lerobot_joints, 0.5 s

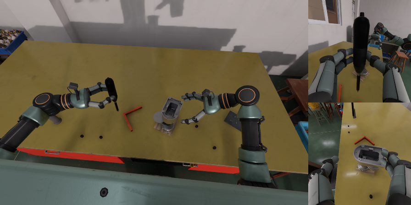R joints 6 13 112 67 -99 27, 440 -101 269, 5 80 -60, 100 -7 -1, 103, tips 0 -61 146, 12 59 147, -12 59 147. L joints -15 51 108 138 -56 -1, 438 215 345, 34 -94 -4, -94 -35 4, 26, tips 0 22 145, 12 -21 146, -12 -21 146. Torso joints 811. Base. Camera 122 8 799, 54 5 -84, 10 -100 0
{"right_j1.pos": 5.7, "right_j2.pos": 13.0, "right_j3.pos": 111.8, "right_j4.pos": 67.5, "right_j5.pos": -99.0, "right_j6.pos": 27.5, "right_grip.pos": 81, "right_thumb_x.pos": 0.0, "right_thumb_y.pos": -60.6, "right_thumb_z.pos": 145.9, "right_index_x.pos": 11.5, "right_index_y.pos": 59.3, "right_index_z.pos": 147.1, "right_middle_x.pos": -11.5, "right_middle_y.pos": 59.3, "right_middle_z.pos": 147.1, "left_j1.pos": -15.4, "left_j2.pos": 50.8, "left_j3.pos": 107.9, "left_j4.pos": 137.9, "left_j5.pos": -55.9, "left_j6.pos": -0.5, "left_grip.pos": 21, "left_thumb_x.pos": 0.0, "left_thumb_y.pos": 22.2, "left_thumb_z.pos": 145.1, "left_index_x.pos": 11.5, "left_index_y.pos": -20.9, "left_index_z.pos": 146.2, "left_middle_x.pos": -11.5, "left_middle_y.pos": -20.8, "left_middle_z.pos": 146.3, "t1.pos": 811.0, "forward.pos": 0.0, "left.pos": 0.0, "turn_left.pos": 0.0}

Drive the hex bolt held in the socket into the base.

{"right_j1.pos": 6.5, "right_j2.pos": 18.2, "right_j3.pos": 106.0, "right_j4.pos": 87.2, "right_j5.pos": -93.5, "right_j6.pos": 22.8, "right_grip.pos": 57, "right_thumb_x.pos": 0.0, "right_thumb_y.pos": -48.4, "right_thumb_z.pos": 144.8, "right_index_x.pos": 11.5, "right_index_y.pos": 39.5, "right_index_z.pos": 139.8, "right_middle_x.pos": -11.5, "right_middle_y.pos": 38.0, "right_middle_z.pos": 138.8, "left_j1.pos": -3.7, "left_j2.pos": 22.6, "left_j3.pos": 108.9, "left_j4.pos": 108.1, "left_j5.pos": -73.5, "left_j6.pos": 15.8, "left_grip.pos": 9, "left_thumb_x.pos": 0.0, "left_thumb_y.pos": -1.3, "left_thumb_z.pos": 135.7, "left_index_x.pos": 11.5, "left_index_y.pos": -1.2, "left_index_z.pos": 139.2, "left_middle_x.pos": -11.5, "left_middle_y.pos": -1.5, "left_middle_z.pos": 138.8, "t1.pos": 811.2, "forward.pos": 0.0, "left.pos": 0.0, "turn_left.pos": 0.0}
